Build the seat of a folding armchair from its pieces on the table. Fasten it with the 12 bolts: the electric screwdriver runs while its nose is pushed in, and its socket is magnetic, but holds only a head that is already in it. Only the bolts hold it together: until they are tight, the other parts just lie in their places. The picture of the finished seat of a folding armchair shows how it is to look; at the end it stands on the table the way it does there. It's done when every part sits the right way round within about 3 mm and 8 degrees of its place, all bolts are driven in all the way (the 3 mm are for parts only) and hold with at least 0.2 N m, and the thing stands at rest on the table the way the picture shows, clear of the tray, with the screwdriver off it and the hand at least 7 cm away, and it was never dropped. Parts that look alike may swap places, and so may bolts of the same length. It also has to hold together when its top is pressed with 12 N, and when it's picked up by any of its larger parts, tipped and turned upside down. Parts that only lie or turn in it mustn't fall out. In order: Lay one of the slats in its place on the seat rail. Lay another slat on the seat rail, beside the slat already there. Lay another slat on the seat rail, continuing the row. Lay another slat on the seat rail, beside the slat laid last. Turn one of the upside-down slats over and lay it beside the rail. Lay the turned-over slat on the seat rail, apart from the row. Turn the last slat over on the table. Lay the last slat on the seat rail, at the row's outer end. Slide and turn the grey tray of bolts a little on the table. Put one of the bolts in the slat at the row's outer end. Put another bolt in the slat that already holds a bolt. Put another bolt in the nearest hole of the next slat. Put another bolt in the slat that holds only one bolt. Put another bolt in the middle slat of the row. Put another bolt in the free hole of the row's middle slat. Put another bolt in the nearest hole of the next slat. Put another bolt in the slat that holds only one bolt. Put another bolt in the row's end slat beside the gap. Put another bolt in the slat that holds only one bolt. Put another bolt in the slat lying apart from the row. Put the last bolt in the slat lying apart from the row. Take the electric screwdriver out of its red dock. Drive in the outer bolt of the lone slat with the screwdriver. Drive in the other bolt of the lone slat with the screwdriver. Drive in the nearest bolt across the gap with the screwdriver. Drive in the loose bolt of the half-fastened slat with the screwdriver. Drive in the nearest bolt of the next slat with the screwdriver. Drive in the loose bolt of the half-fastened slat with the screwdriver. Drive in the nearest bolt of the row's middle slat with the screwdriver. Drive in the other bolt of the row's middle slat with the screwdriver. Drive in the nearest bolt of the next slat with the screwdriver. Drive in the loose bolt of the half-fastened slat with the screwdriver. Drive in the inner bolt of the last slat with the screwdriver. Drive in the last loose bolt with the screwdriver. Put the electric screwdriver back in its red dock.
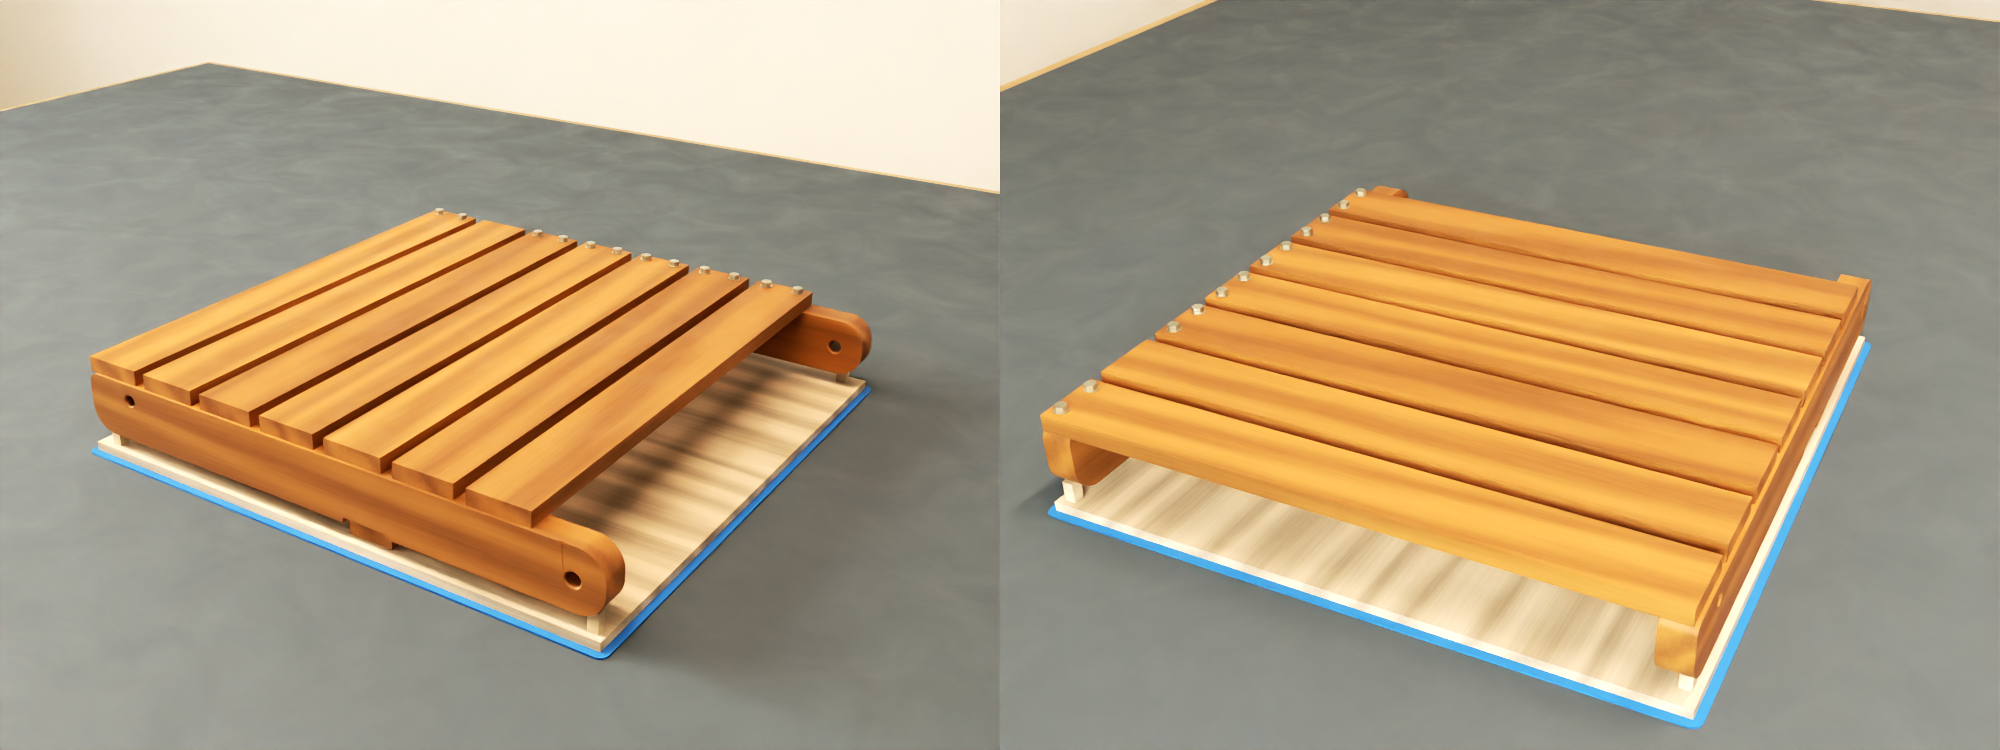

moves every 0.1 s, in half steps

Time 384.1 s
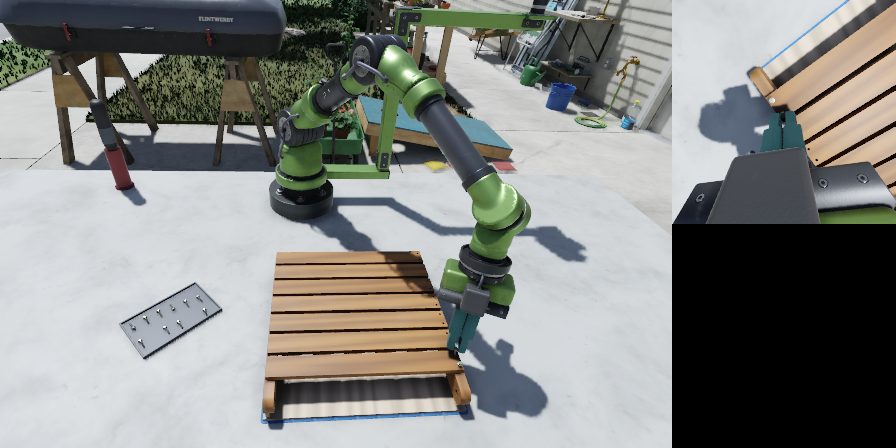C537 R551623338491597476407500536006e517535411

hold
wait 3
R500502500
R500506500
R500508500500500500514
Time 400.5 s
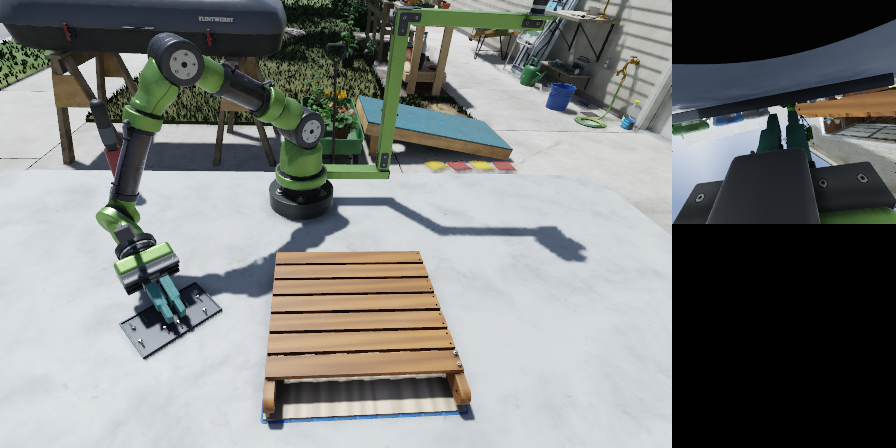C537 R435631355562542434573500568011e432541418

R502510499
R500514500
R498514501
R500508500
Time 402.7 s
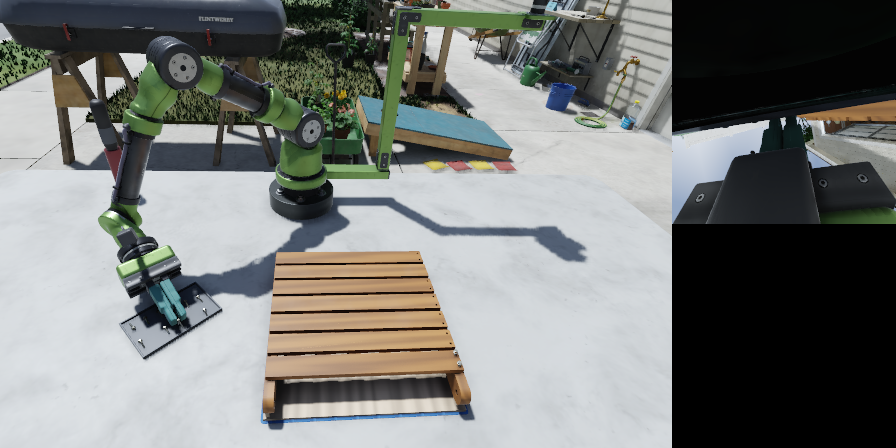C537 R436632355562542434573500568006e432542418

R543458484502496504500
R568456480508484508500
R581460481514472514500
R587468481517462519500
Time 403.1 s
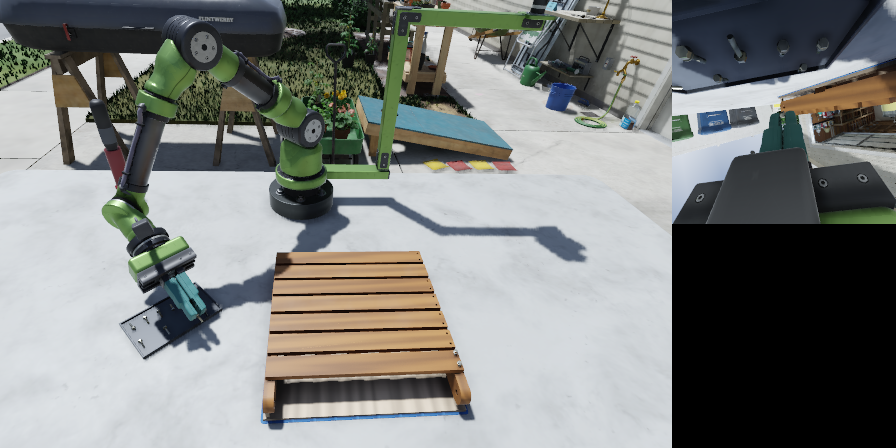C537 R449624351566550444565500576006e443532417

R586474483516458524500
R584480489516456528500
R580482490512456530500
R578484489510456528500
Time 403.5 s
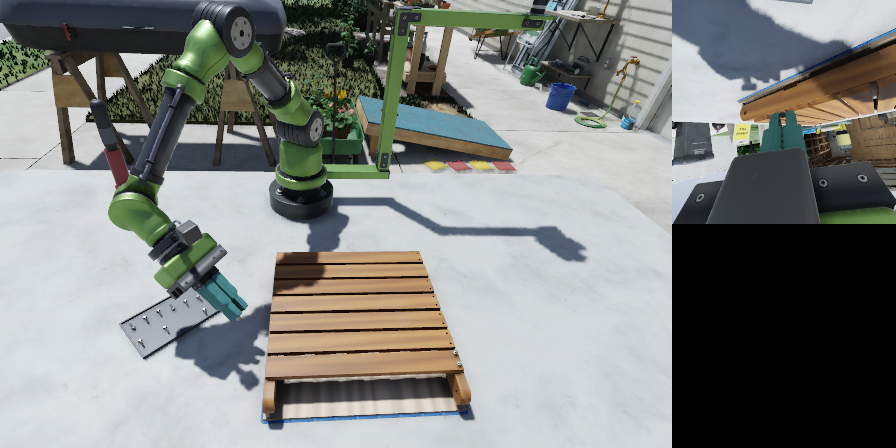C537 R467619348568568472537500593006e457527413

R578486489508456529500
R573488489507454532500
R570488490504454531500
R569490493502456530500
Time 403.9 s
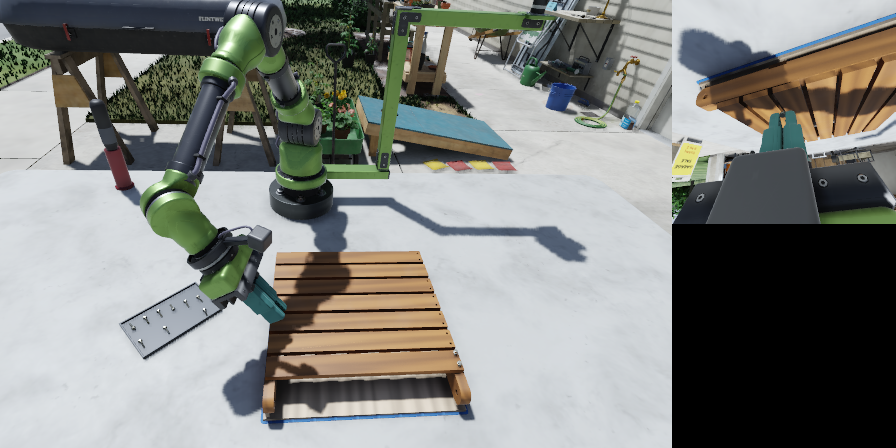C537 R483616346556583497504500600006e469526410

R569492495498456531500
R569492495494456533500
R571492494493456531500
R571494494491456530500
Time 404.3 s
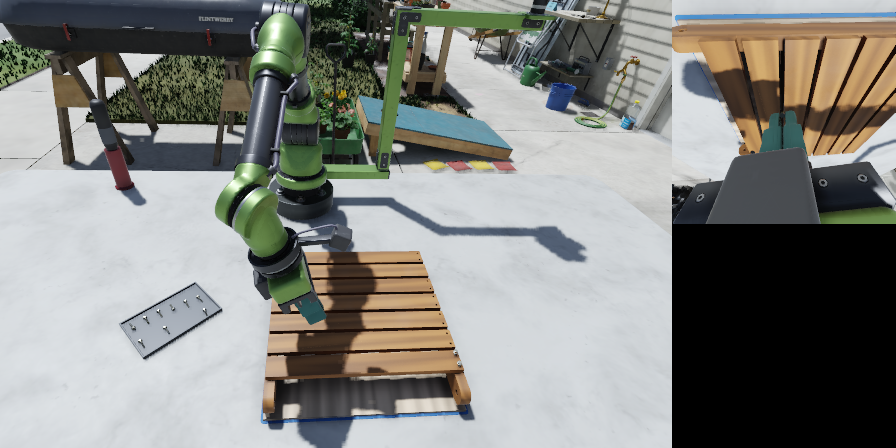C537 R498614345533594510472500596006e482526409

R571494494488456529500
R573494493486456528500
R574496495483456527500
R575496497480456526500
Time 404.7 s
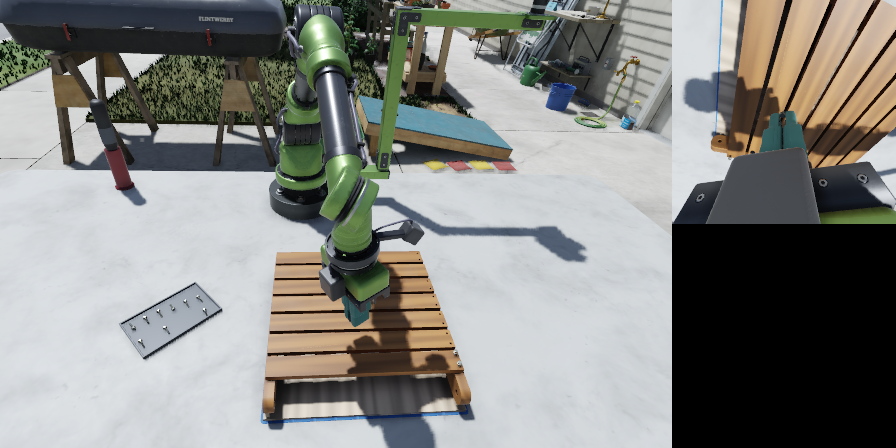C537 R514613343510599507442500581006e494526410

R576498496479456522500
R578500495476456521500
R583502496475456519500
R589504500475456517500
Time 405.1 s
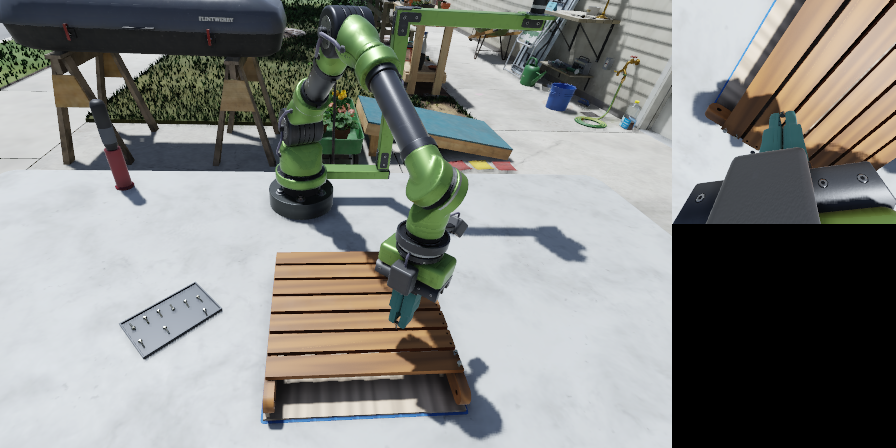C537 R531613343494599490419501558006e505526414

R594508502474458515500
R586516503480468510500
R571528505487482505500
R545532503494492500500
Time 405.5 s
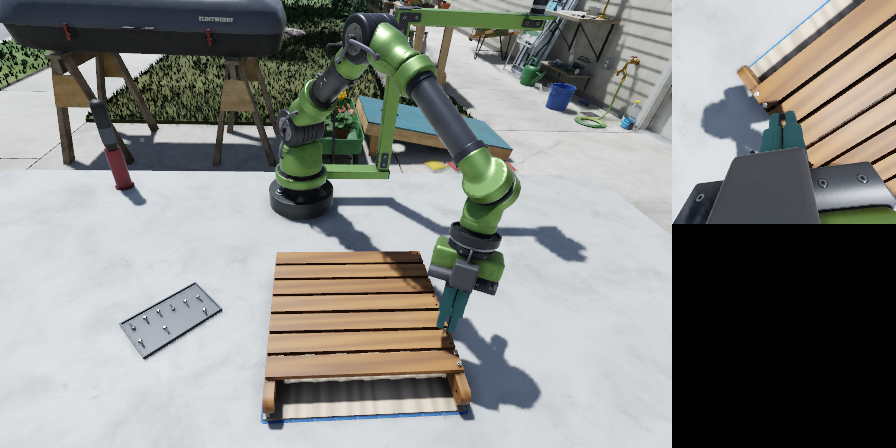C537 R549617343489596474407500537006e515529417

R520528502
R504518498
hold
hold
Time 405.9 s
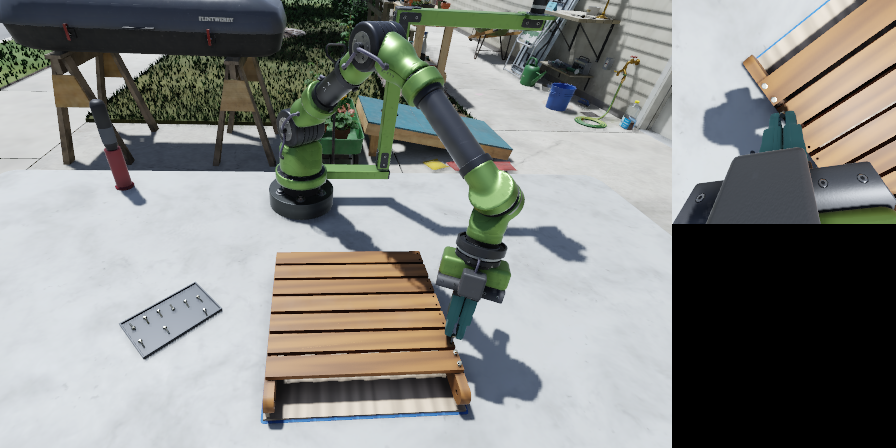C537 R551621343490596473407501536006e517531416

hold
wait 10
R501504502
R503506501
R500508500
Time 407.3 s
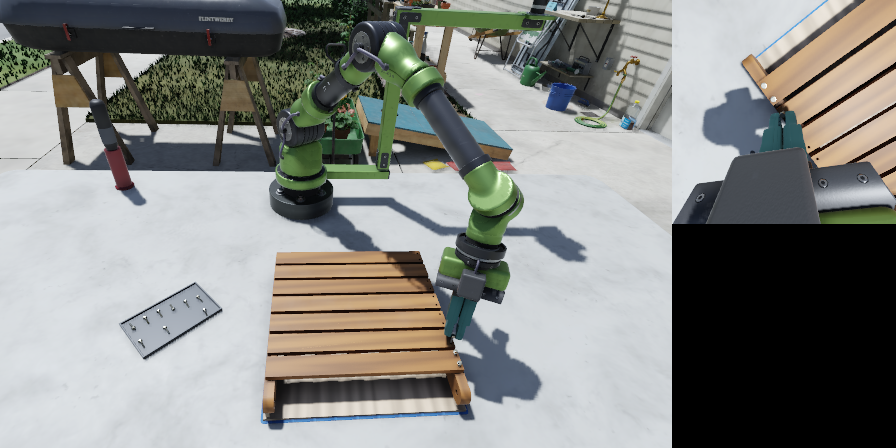C537 R551622343490596473407501536006e517531416

hold
R500504500
hold
R501502502
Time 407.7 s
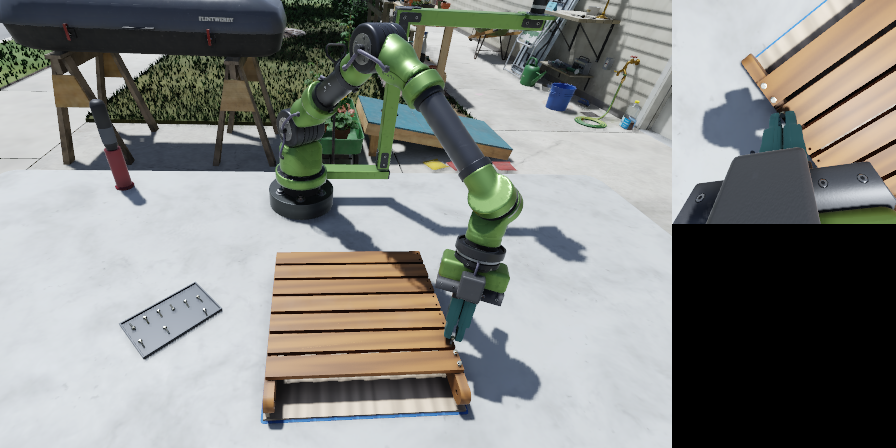C537 R551622343490596473407501536006e517532415

hold
R500502500
hold
hold
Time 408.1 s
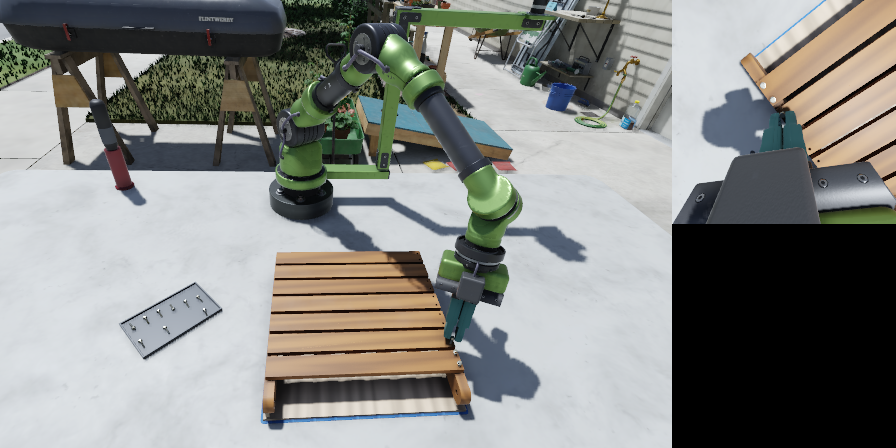C537 R551623343490596473407501536006e517532415

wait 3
R500504500500500500514
R500506500500500500505
hold
hold
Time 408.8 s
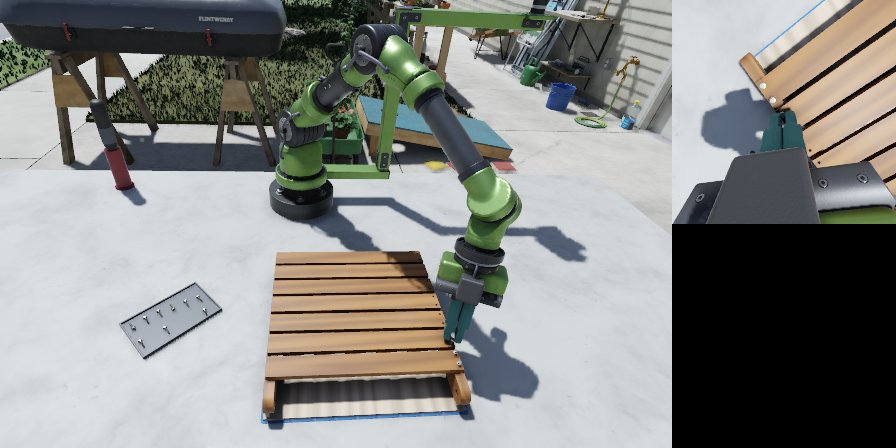C537 R551624343490596473407501536006e517532415

hold
hold
hold
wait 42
R500492500
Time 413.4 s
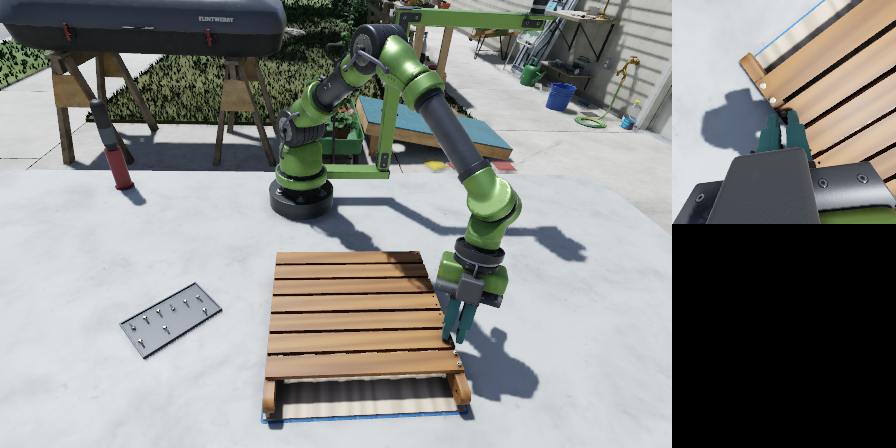C537 R551624343490596473407501536011e517532415

R500480500
R486472497504504498500
R462470497509512496500
R438476496516526491500
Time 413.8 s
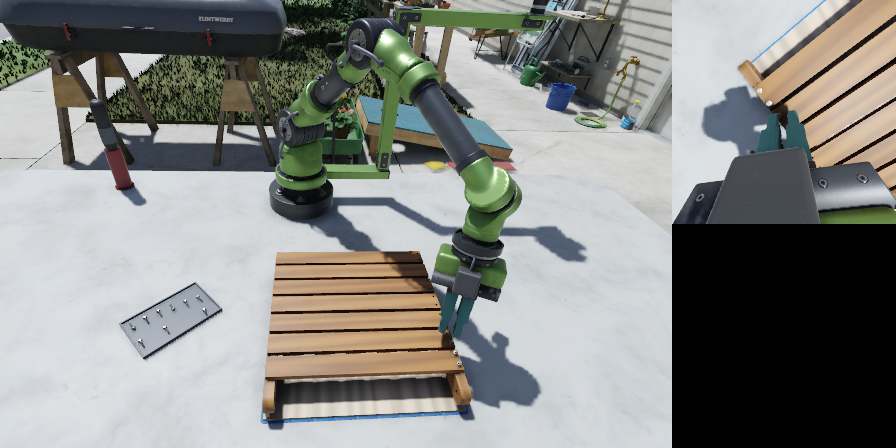C537 R548618343491597476408501540011e514530416

R420486496523538488500
R410492497528544484500
R410494499526544480500
R413498500526546478500
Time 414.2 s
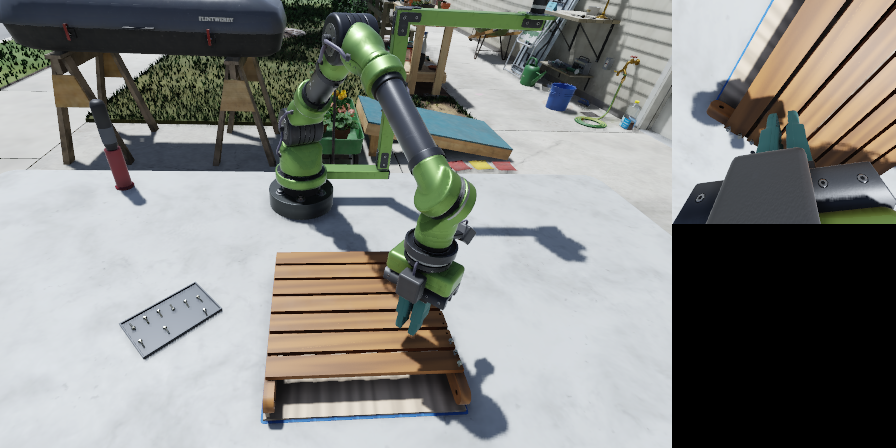C537 R530616342498600496425501566011e504528411

R415500499525546477500
R415502499521546474500
R418504500519546473500
R418504502515546470500
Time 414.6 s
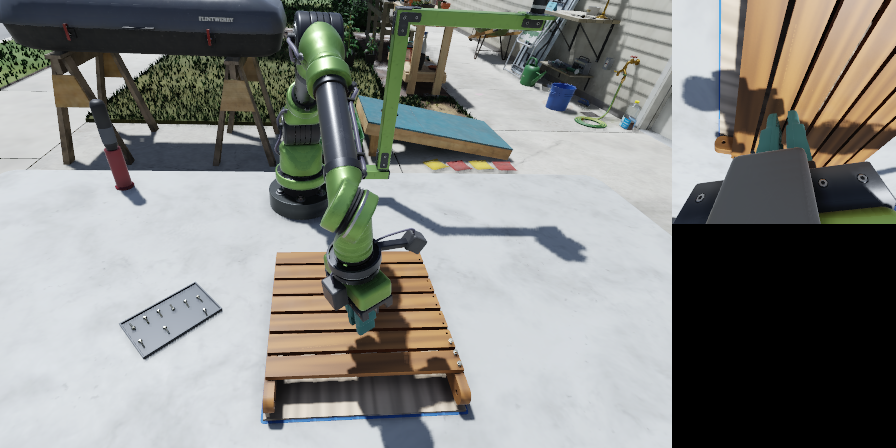C537 R512616342519598509452501587011e491528407

R416502502513546469500
R415500503511546469500
R415502503508546468500
R415504503506546467500
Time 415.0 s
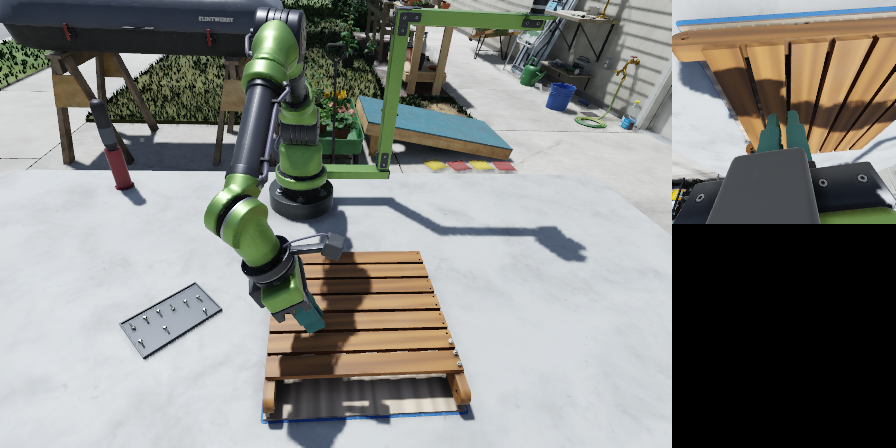C537 R494616343544590506484501599011e477528407

R415506505503546466500
R416508507499546466500
R414506506497546467500
R412506507493546468500
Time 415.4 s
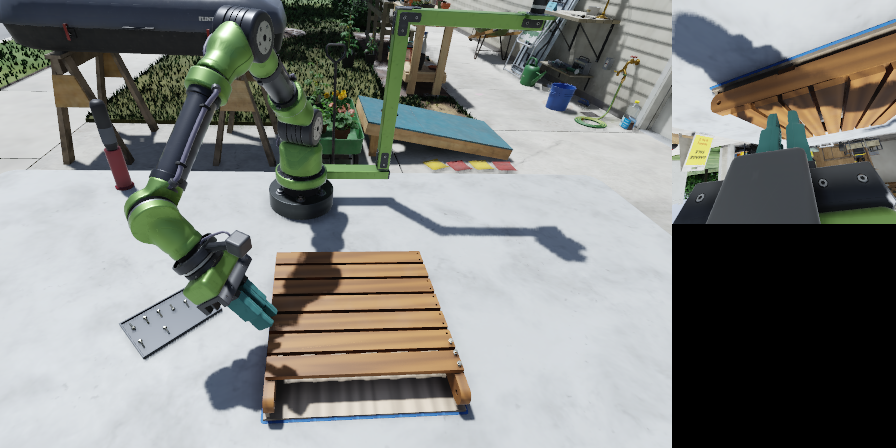C537 R475618344564575487519500598011e462528409

R407508506491546467500
R404512510487544469500
R401518513486544471500
R401522518485542474500
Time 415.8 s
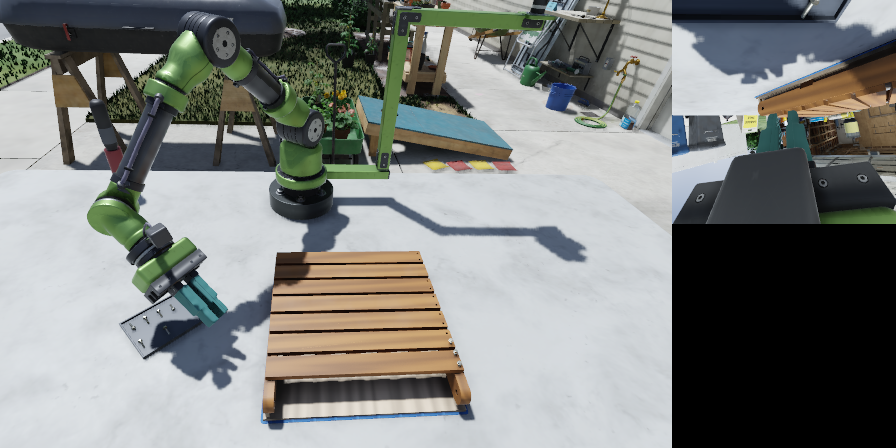C537 R455620346571557458551501586011e447532414

R400526520484540476500
R405532522486530482500
R416540522492518490500
R441540518496508495500e466542497
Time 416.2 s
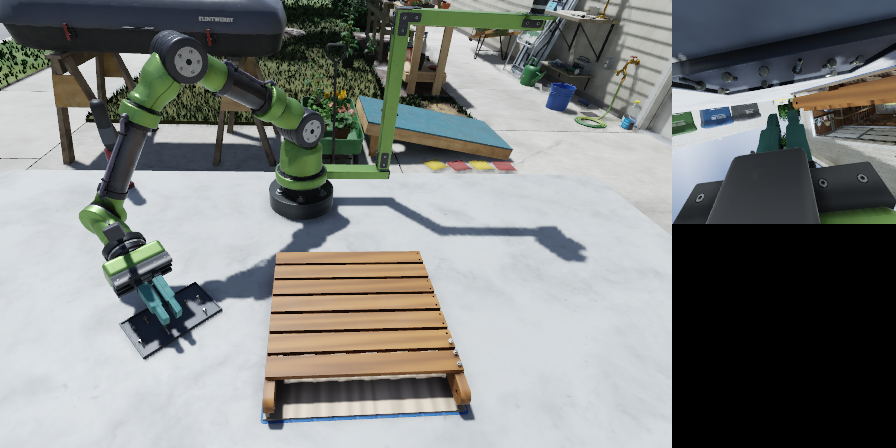C537 R434627351566543438569500573011e433541418

R470532511
R491520504
hold
R500502500
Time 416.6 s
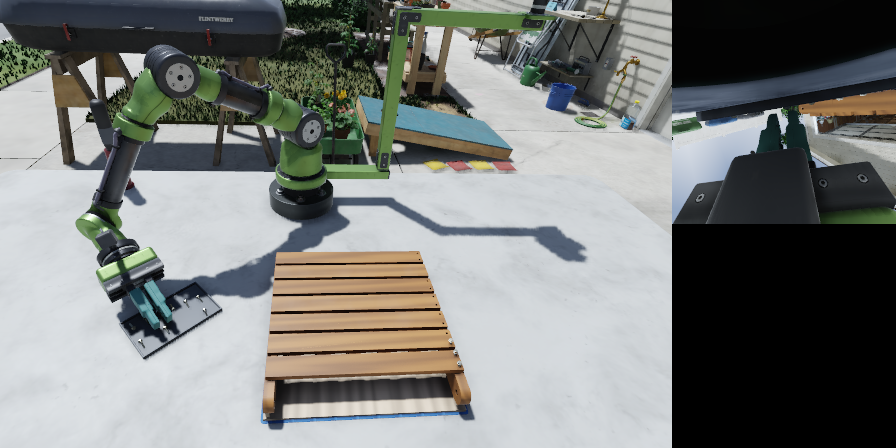C537 R430632352566542437569500572011e430545416

hold
R500500500
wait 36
R500504500
R500508500
R499512498
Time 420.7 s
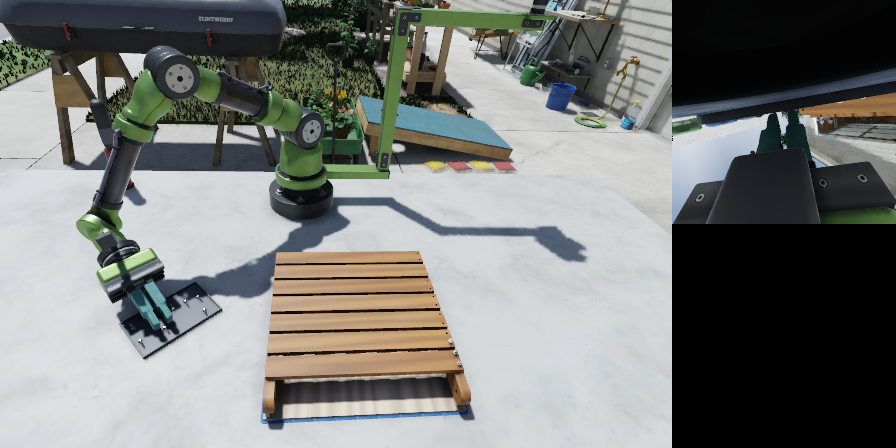C537 R430633352565542437569500572011e430546416

R499512498
R500510500
R500504500
hold
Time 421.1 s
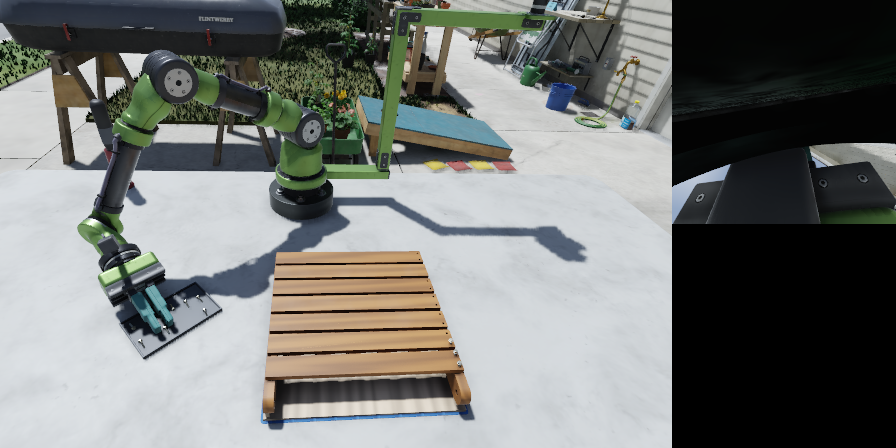C537 R430634352566542437569500572011e429547416

R500502500501500502489
hold
hold
hold
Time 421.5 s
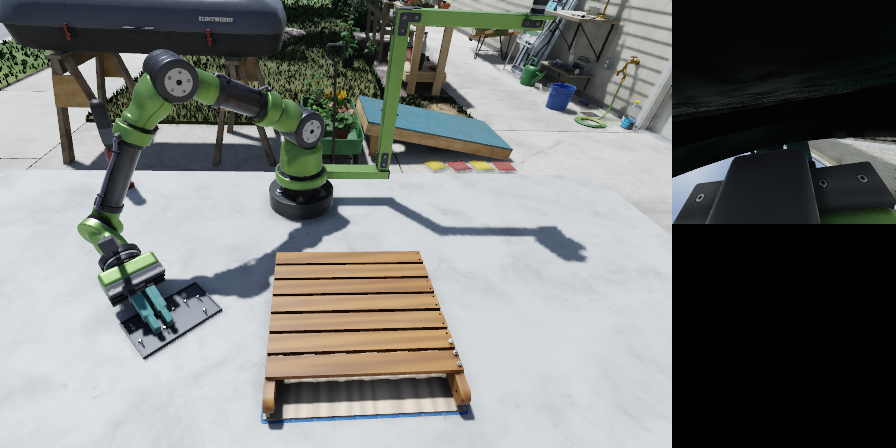C537 R430634352565542437569500572007e429547416

hold
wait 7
R500500500
R504492500
R508482499
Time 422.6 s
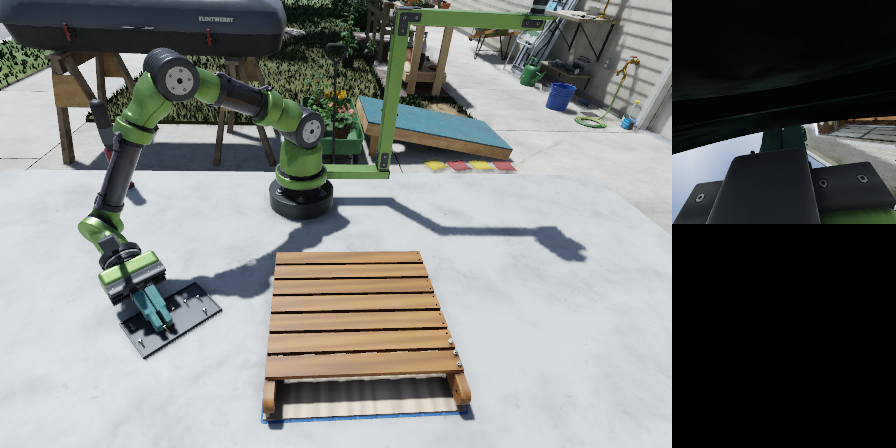C537 R431633352565542437569500572006e430546416

R523466493502498499500
R545456488503496501500
R567454485506484508500
R585458486512472514500
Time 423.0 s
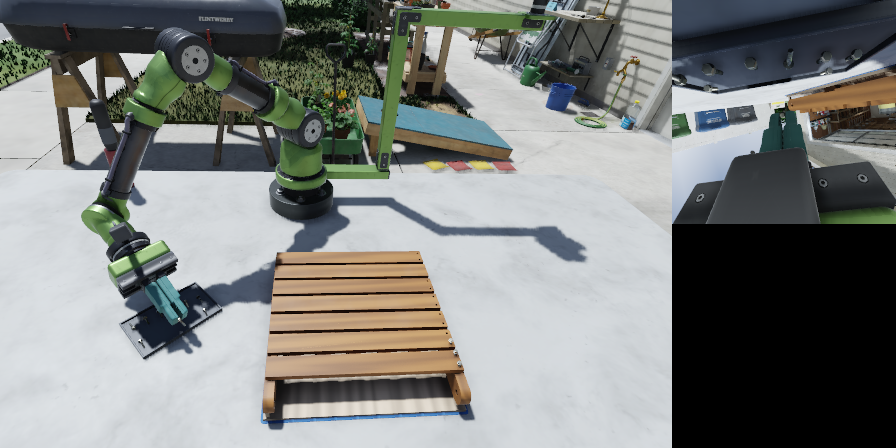C537 R442624349568547444563500577006e437538415

R593466485516464522500
R593472485515460524500
R590478486513456527500
R587484490514456529500
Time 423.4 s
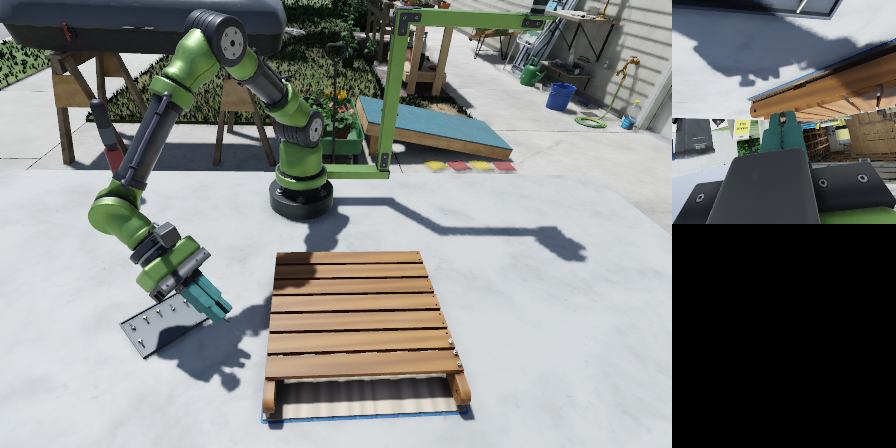C537 R462619346570565472537500593006e452531412

R584488493511456530500
R579490497507456532500
R577490498504456531500
R576490496502458532500
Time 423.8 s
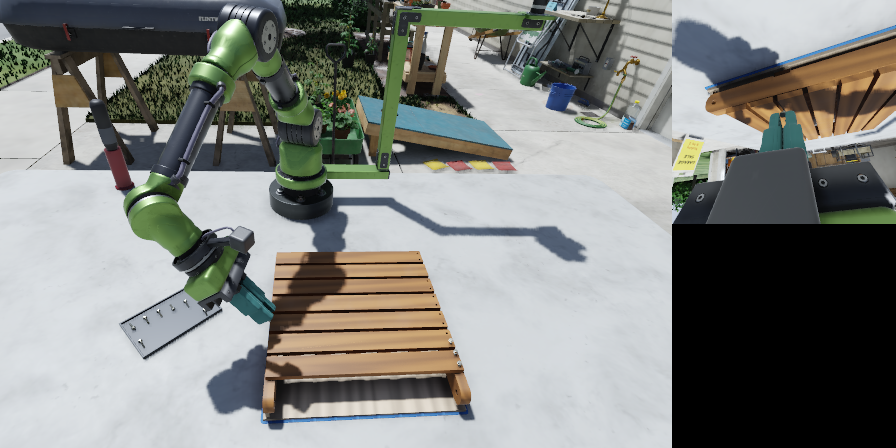C537 R479617346558581497505500600006e466528409

R575490499501458532500
R574488500498456531500
R574490500495456530500
R574492500491456530500
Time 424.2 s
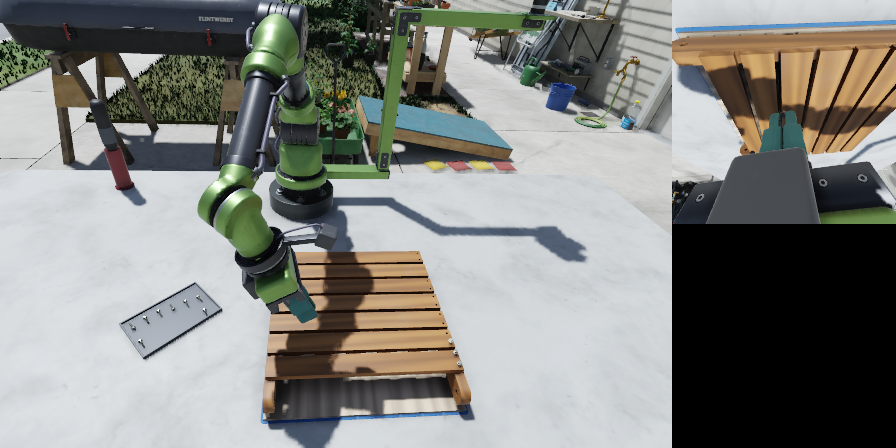C537 R495615345536593510473500596006e479526409

R575494499489456531500
R576492496486456530500
R577494498486456528500
R576494496483456527500
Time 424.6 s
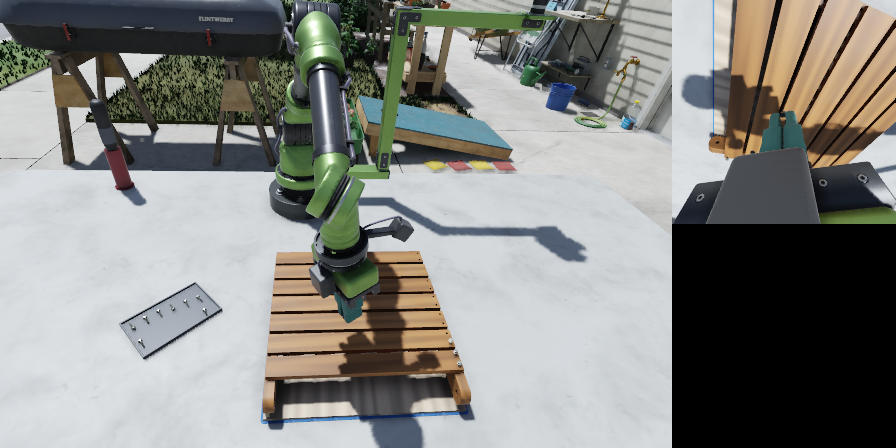C537 R511613345512599508443500582006e491525410

R577496498480458526500
R579498502477458523500
R582500505476456521500
R585502506475456519500
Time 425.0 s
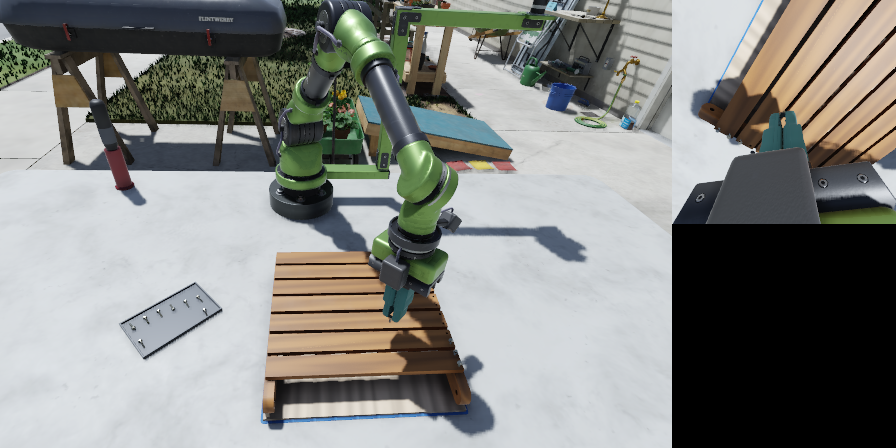C537 R529613345495600492420500560006e503525415

R590506508475458517500
R593508511475460513500
R583520513480470509500
R568530513489484505500
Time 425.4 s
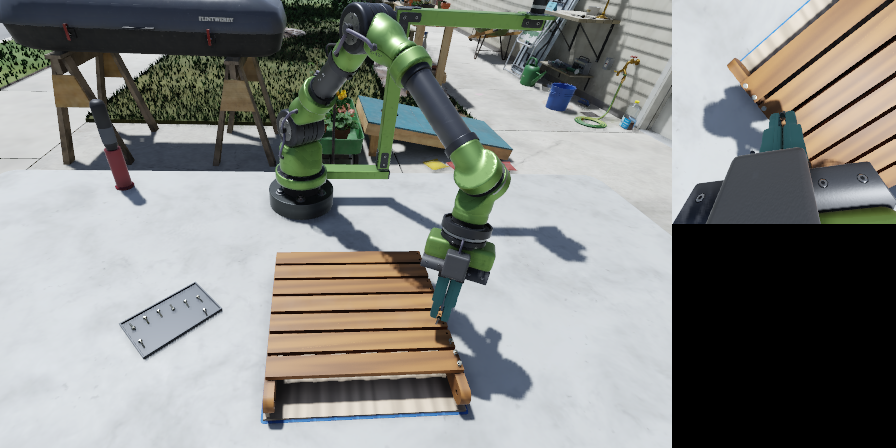C537 R547616348490596474407500538006e512525420

R542532508496494502500
R517526504
R503514501
R498506501500500500500
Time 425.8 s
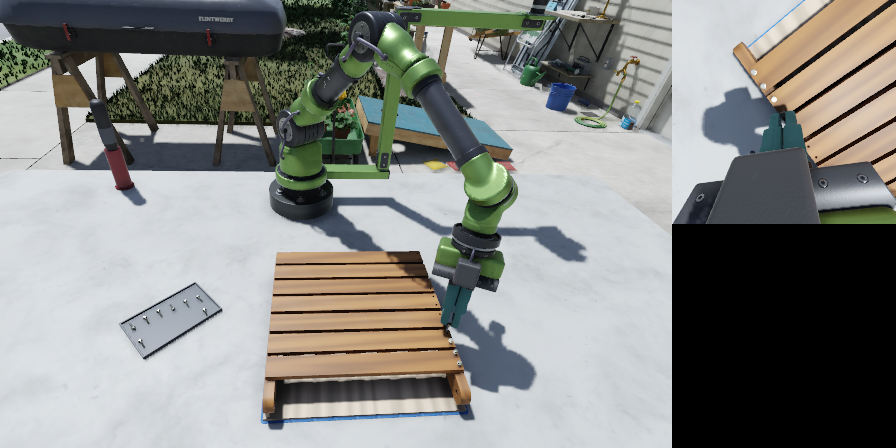C537 R551620348490596473407500536006e516528419

hold
R500500500
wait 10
R502504499504500498500
R504508498507500497500
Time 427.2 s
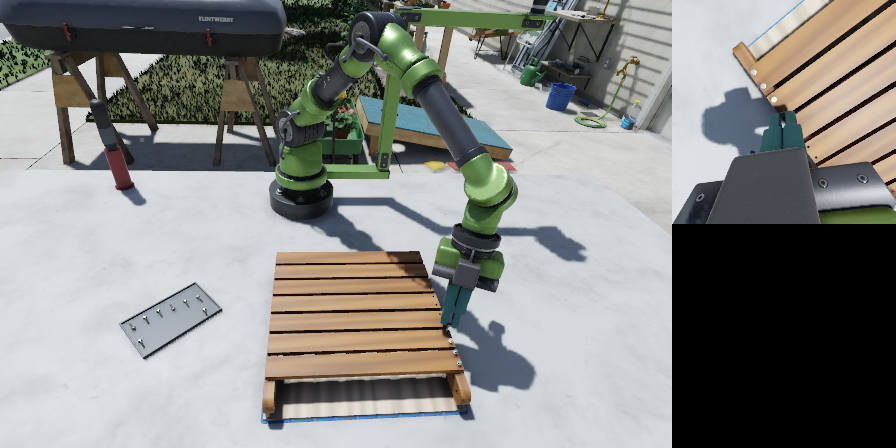C537 R551621348490596474407500536006e516529419

hold
R501504497
hold
R500504500
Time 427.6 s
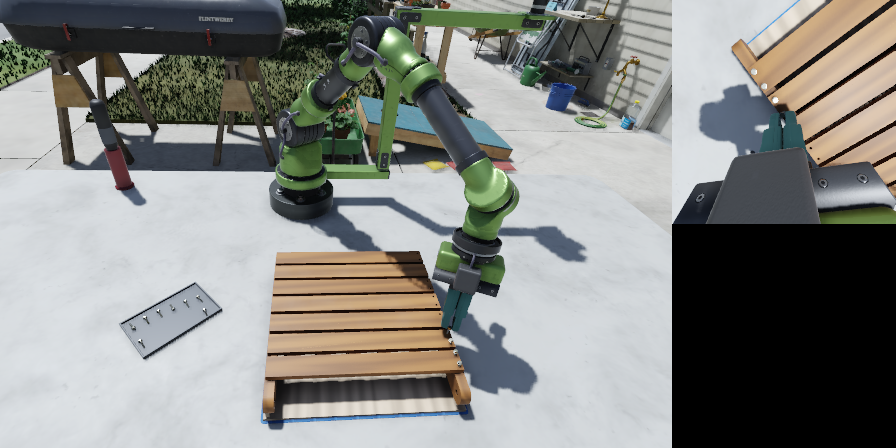C537 R551622348491597476407500536006e516530417

hold
R500504500
R500502500
hold
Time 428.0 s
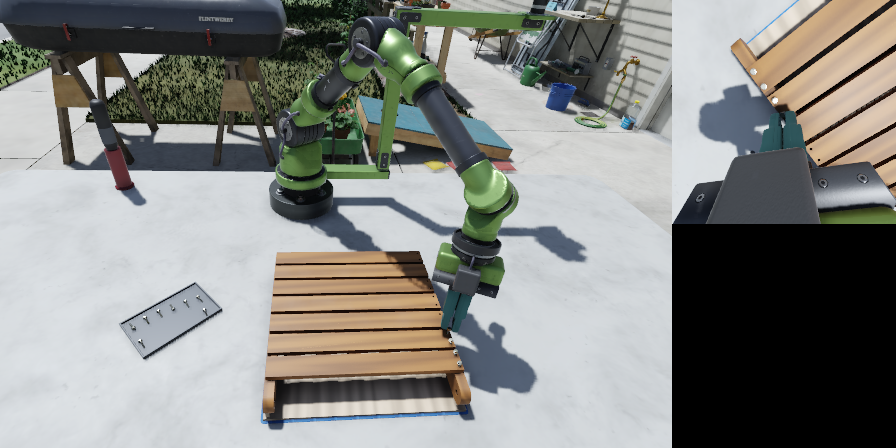C537 R551623348491597476407500536006e516530417

hold
hold
hold
R500502500
R500506500500500500515
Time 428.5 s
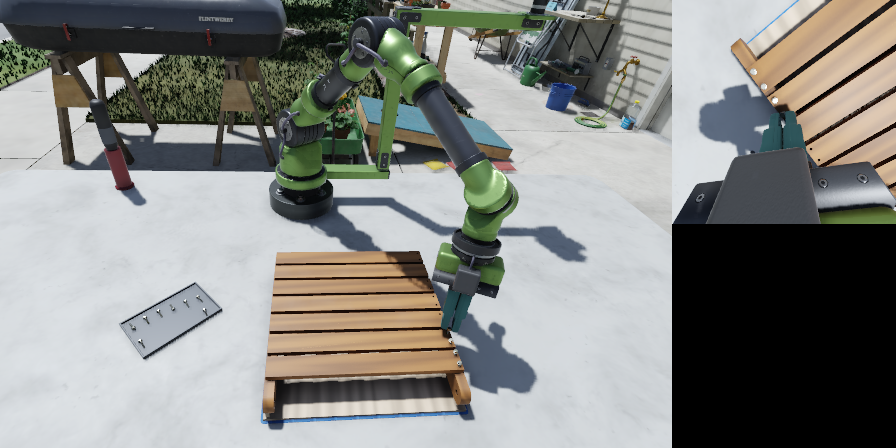C537 R551623348491597476407500536006e516530417

R500508500500500500505
hold
hold
hold
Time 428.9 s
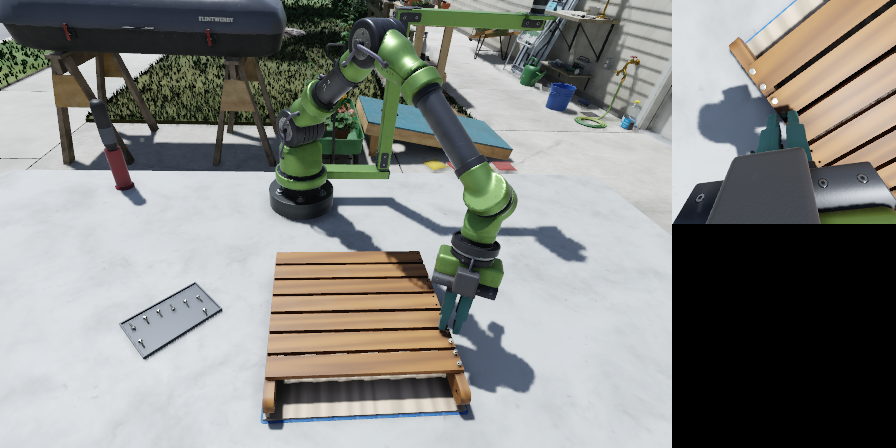C537 R551624348491597476407500536011e517530417

hold
hold
hold
hold
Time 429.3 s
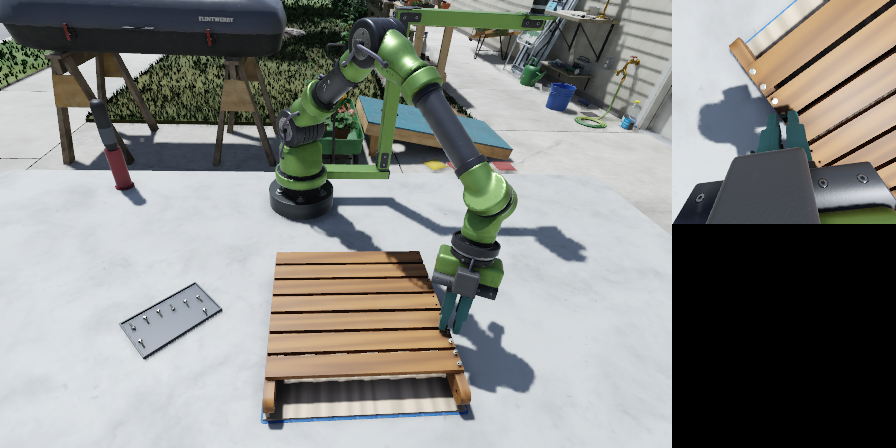C537 R551624348491597476407500536011e517530417

hold
hold
hold
hold
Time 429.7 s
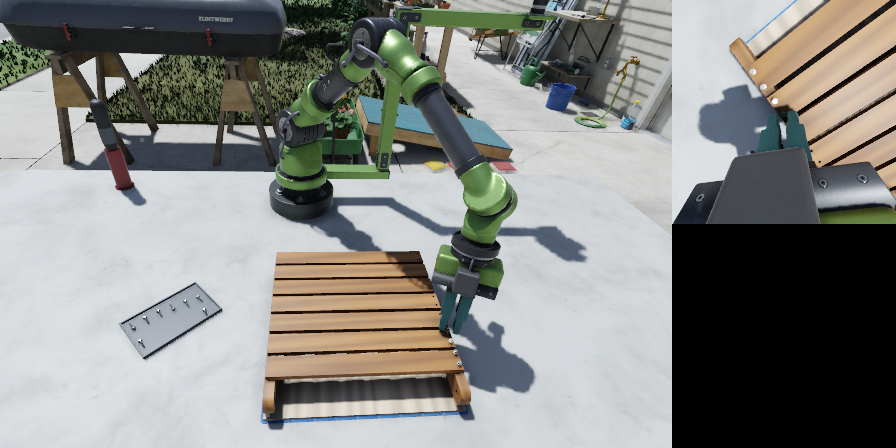C537 R551624348491597476407500536011e517530417

hold
hold
hold
hold
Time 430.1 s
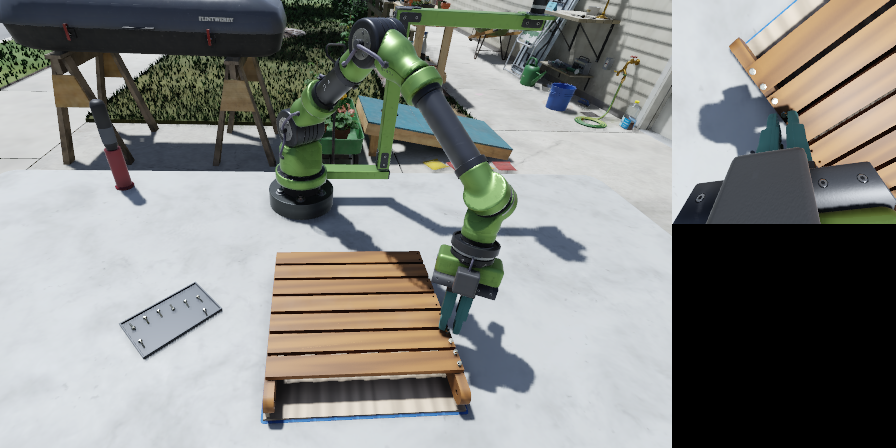C537 R551624348491597476407500536011e517530417

hold
hold
hold
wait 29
R500496500
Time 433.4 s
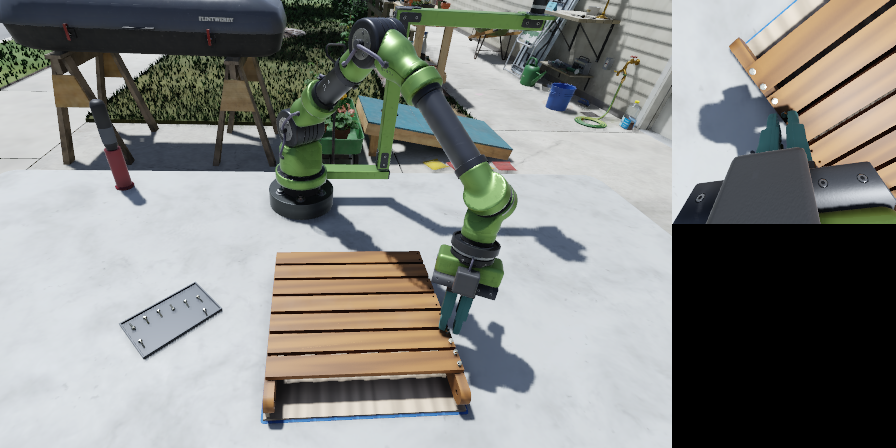C537 R551624348491597476407500536011e517530417

R500486500
R493476499502498499500
R477470497506496498500
R455472495514490496500
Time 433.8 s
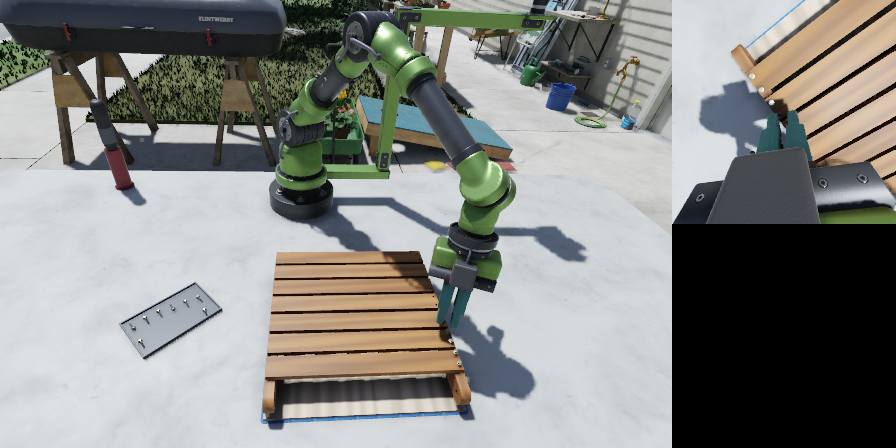C537 R548618348493597479406501534011e514528418

R428480493524482494500
R411488494531476491500
R403492497536472492500
R402496500538470493500
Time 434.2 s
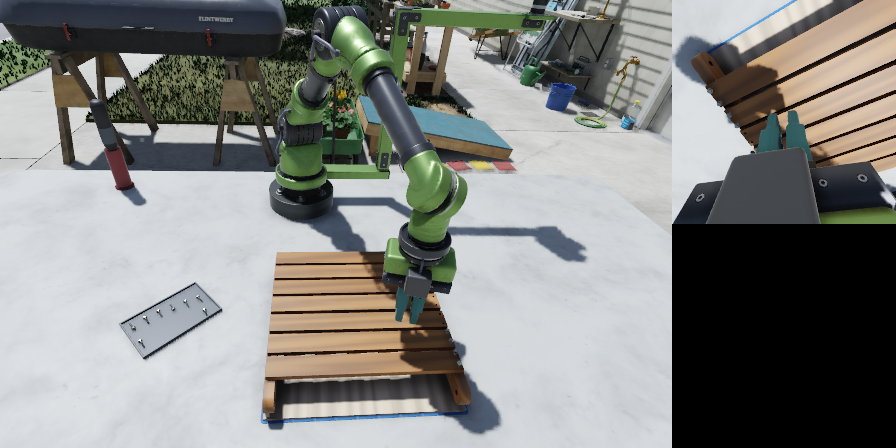C537 R529616347500600501401500517011e501526412

R399500503539470495500
R396502505540470498500
R395504507539468501500
R396504511539468501500
